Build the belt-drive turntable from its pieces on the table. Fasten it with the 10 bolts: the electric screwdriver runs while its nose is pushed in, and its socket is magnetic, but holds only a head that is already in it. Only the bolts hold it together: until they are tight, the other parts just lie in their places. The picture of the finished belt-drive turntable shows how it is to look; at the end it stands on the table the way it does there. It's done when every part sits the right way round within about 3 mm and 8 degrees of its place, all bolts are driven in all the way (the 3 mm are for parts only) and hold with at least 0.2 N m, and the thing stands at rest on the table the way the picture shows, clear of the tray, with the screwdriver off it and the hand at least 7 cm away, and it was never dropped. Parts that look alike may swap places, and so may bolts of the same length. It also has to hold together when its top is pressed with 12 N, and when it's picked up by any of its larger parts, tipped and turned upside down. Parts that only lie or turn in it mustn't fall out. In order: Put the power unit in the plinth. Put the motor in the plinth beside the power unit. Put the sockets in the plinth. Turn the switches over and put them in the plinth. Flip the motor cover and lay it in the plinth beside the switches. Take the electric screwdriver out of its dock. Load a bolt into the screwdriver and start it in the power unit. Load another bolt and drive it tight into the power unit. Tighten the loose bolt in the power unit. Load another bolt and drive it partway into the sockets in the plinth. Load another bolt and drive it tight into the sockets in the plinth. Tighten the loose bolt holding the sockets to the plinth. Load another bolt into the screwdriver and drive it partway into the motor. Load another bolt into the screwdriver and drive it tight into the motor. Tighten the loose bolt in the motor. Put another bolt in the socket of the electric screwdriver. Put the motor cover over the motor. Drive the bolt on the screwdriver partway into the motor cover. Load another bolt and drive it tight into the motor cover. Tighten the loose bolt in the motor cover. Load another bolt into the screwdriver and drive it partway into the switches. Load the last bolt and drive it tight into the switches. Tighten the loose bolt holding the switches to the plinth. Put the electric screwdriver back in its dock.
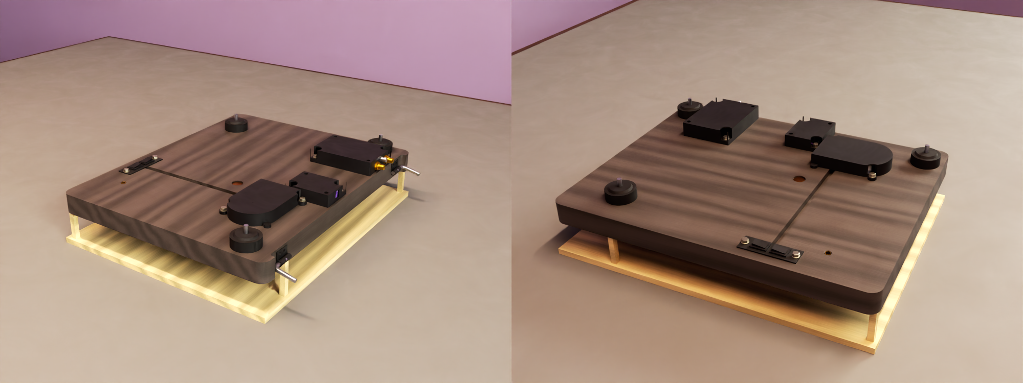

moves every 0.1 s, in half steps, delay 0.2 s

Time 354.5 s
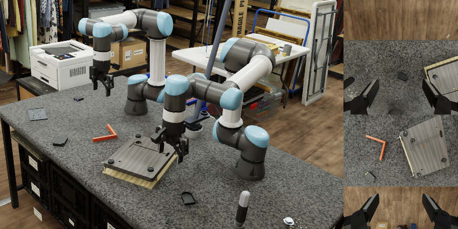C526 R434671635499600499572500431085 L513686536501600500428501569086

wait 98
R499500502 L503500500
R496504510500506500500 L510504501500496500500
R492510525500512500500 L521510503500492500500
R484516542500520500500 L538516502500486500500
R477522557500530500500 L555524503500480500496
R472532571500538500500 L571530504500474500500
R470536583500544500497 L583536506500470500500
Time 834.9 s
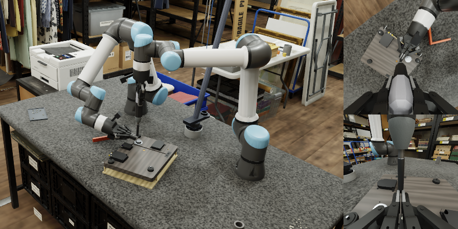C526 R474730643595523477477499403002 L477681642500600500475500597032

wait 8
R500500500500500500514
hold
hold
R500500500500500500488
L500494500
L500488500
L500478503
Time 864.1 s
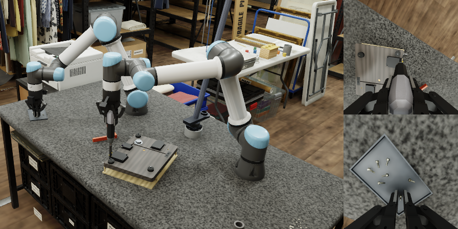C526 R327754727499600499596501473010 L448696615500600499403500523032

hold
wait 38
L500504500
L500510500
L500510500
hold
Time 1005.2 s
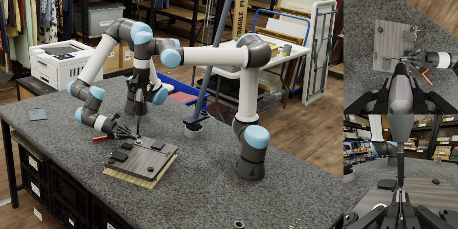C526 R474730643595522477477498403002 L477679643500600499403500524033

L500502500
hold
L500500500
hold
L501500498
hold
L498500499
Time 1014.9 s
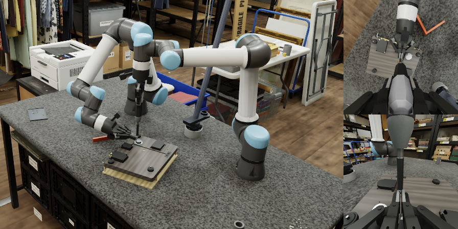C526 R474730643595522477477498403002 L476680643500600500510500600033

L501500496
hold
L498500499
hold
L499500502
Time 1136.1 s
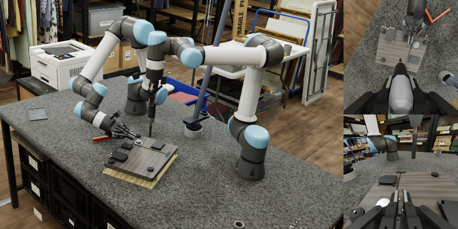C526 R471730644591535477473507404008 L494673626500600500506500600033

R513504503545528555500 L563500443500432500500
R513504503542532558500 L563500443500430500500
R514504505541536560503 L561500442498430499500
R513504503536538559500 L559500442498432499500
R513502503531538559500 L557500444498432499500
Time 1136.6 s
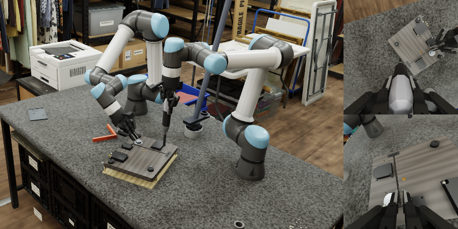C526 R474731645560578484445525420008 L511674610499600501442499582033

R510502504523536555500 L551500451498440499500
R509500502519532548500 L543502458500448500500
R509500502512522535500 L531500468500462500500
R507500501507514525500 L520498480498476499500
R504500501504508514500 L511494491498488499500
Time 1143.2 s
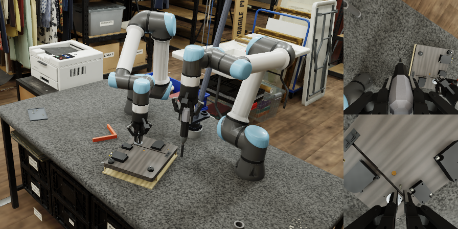C526 R478734645499600499411499455011 L528675594500600499403500524032

R505516494500494500500
R503510497
R501506498
R500506500
R500506500
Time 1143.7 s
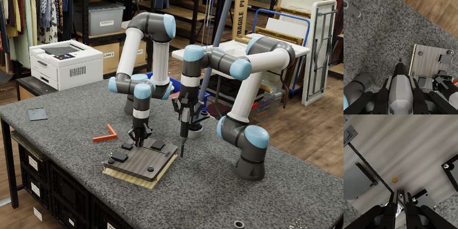C526 R479740643499600499414499449011 L528675594500600499403500524032

R500504500500498500500
R500504500
hold
hold
R500504500500500500495
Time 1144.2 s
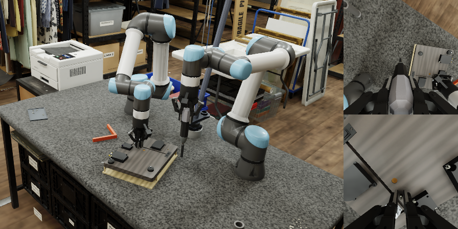C526 R479740643500600499414499449011 L528675594500600499403500524032

hold
hold
hold
R500502500
R501498498499500502497
R504496493499500502506
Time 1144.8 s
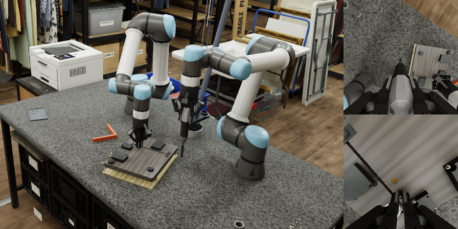C526 R479741643500600499414499449006 L528675594500600499403500524032

R508496488
R512498484
R512500481
R507502483
R504502490
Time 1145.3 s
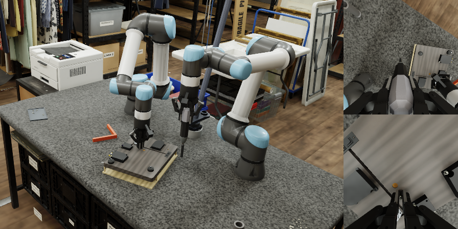C526 R481740640499600499414499448006 L528675594500600499403500524032

R504502495498500499500
R503502497
R501502498500500500514
R500502500500500500504
hold
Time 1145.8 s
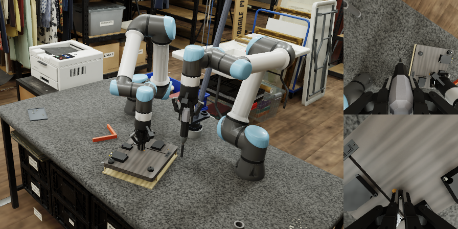C526 R482740638499600498414499449008 L528675594500600499403500524032

R497502500500500500500
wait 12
R500500500
R500498500
R500494500
R499484504
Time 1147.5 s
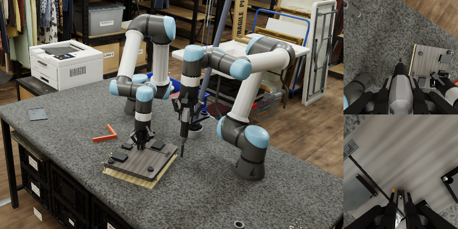C526 R482740638500600499414499449010 L528675594500600499403500524032

R496478507502500501503
R494472510
R491468513504500501495
R492474512
R496484507
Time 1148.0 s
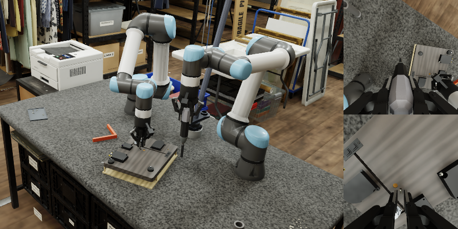C526 R481736639499600499414499449013 L528675594500600500403500524032

R499494504
hold
hold
hold
hold
hold
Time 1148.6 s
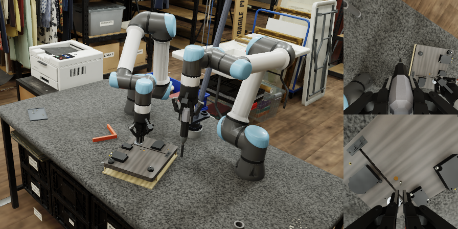C526 R480732641499600501414499449008 L528675594500600499403500524032

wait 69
R500506500
R500516500500496500500
R497526500500494500500
R497532500500494500500
R497526500500494500500
R499518502
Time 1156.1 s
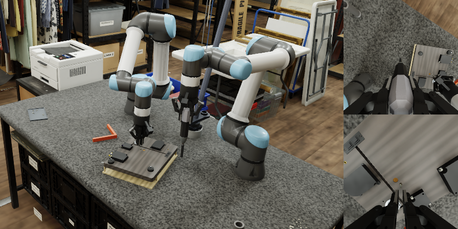C526 R480735641499600501416499447008 L528675594500600499403500524032

R499512502499498502500
R500508503
R502504501
R501502498
R501504498
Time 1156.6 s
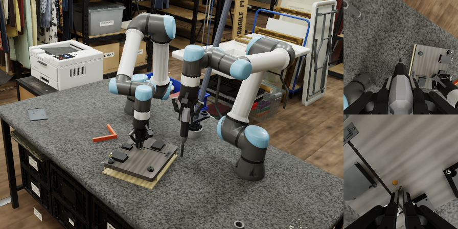C526 R480740642498600501417499444008 L528675594500600499403500524032

hold
R500504500
R500504500500500500492
hold
hold
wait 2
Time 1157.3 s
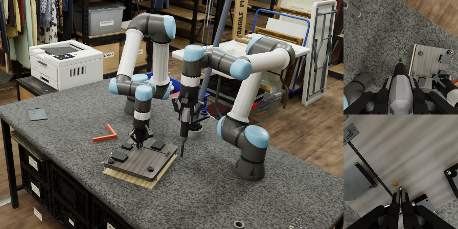C526 R480741642498600501417499444002 L528675594500600499403500524032

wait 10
L497498503
R500502500 L489496512
R501498498 L477494523
R501492498 L464494535
R498484499500498497500 L452494546
R497480500498494490500 L440492556
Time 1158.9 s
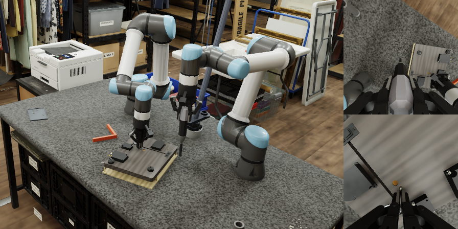C526 R480740641498600501417499444002 L526675596500600499403500524032

R496480502495490482500 L432490565
R493484502490484469500 L428490570
R489486501483476456500 L425488573
R486490504478470443500 L428490570
R485490505472468435500 L428492567
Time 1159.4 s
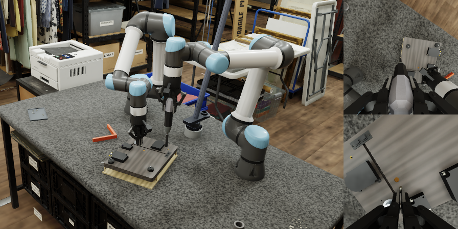C526 R479736641511599496423507437002 L509673612500600499403501524032

R485488505464466431500 L424492569
R483488504459468432500 L424492569
R482488503454472431500 L432492563
R483488501453478435500 L444492555
R484488500457484443500 L456494544
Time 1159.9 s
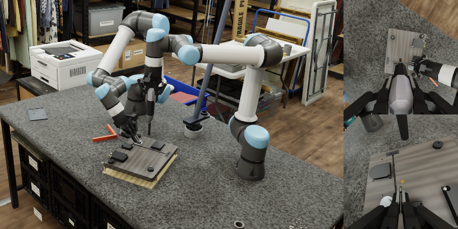C526 R475733643565574483455519413002 L488671631500600499403500524032

R489488501464486453500 L468498530
R496492499474490466500 L481500515
R503496497483494477500 L493500508502500501500
R510498498492498488500 L499500502
R511500496 L500500500
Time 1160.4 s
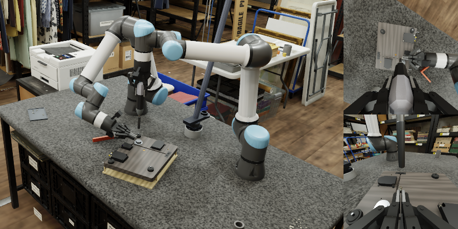C526 R472730643593528476475501403002 L477670642500600499403500524032

R510500498 L500502500
hold
L500500500
R500500500
hold
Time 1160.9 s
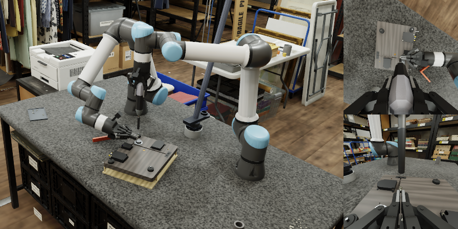C526 R474729643595522476476499403001 L477671642499600500403499524032

L499498502
hold
L500498500
hold
hold
hold
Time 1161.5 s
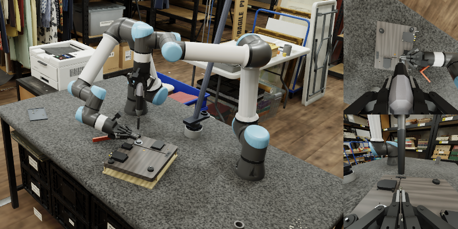C526 R474729643594523476476499403001 L477672642499600499403499524032

hold
hold
L500498500
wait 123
L500506500
L502518501
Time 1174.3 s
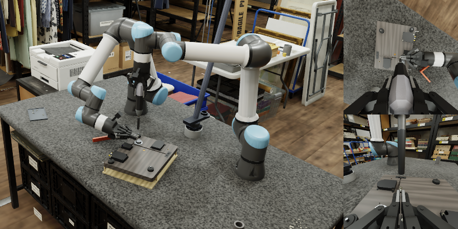C526 R474729643594523476476499403001 L477672642499600499403499524032

L502524501
L502522501
L502518501
L501512498
L501506498
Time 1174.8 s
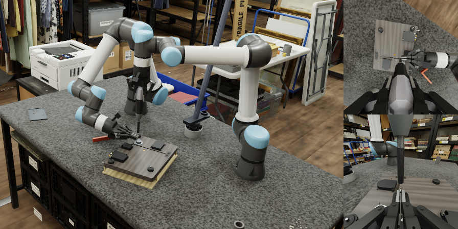C526 R474729643594523476476499403001 L477677643499600499403500524032

L501504498
L500502500
hold
L500500500
L500500500
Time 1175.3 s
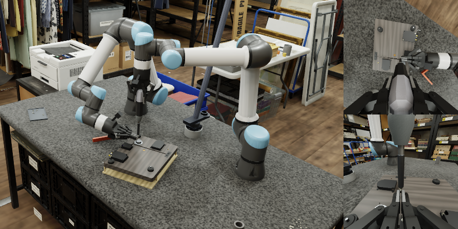C526 R474729643594523476476499403001 L477679642499600499403499524032

L500500500
L503500500
hold
L498498499
L497498500
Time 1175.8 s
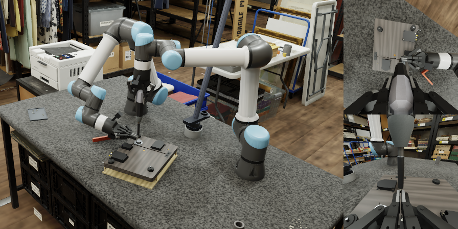C526 R474729643594523476476499403001 L478680642499600500403499524032

L496498502
L497496503
L500496503
hold
L503498500
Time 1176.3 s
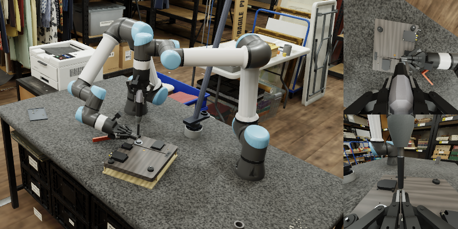C526 R474729643594523476476499403001 L477680643500600499403500524032

L501498498
L500498497
hold
L499498502
hold
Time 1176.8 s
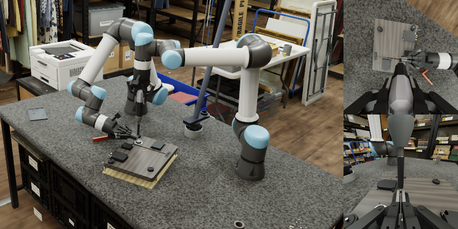C526 R474729643594523476476499403001 L477680642499600499403499524032

hold
hold
L501498498
L500498500502524501500
L499498502500562500500
L499498502500586500500
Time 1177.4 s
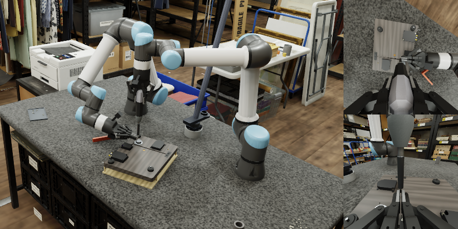C526 R474729643595523476476499403001 L477680643499600499403500524032

L499498502502596501500
L499500502502598501500
L499500502502600501500
L500500500502600501500
L500500500502600501500
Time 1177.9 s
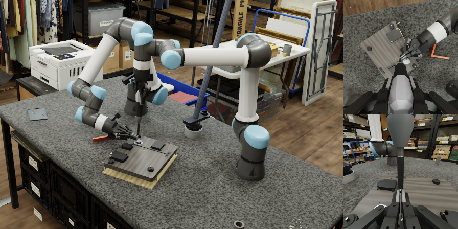C526 R474730643594523476476499403002 L477680643500600500448500585033

L500500500500598500500
L500500500500594500500
R500498500498498499500 L500500500502554501500
L500500500502498501500
L500502500500460500500
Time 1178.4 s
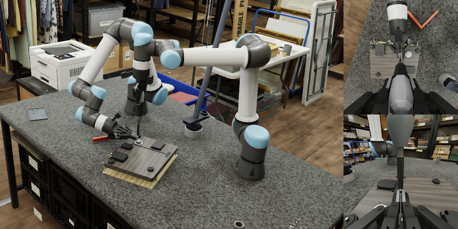C526 R474730643594523476476499403002 L477680643501600500537500593033

L500502500500444500500
L500502500502442501500
L500502500502448501500
L500502500500466500500
L499500502500486500500
